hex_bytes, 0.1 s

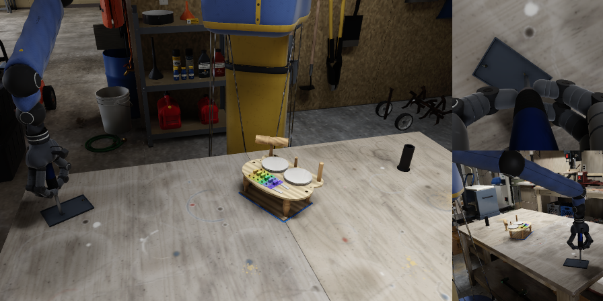R -544 690 947, 4 100 -4, -31 -3 -95, 15, tips 0 -21 158, 15 16 160, -15 16 160. Base. Camera 793, 0 50 87, 100 0 0

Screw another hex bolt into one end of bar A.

8158518047F27F1914FEF800800800800800800800800800800800800
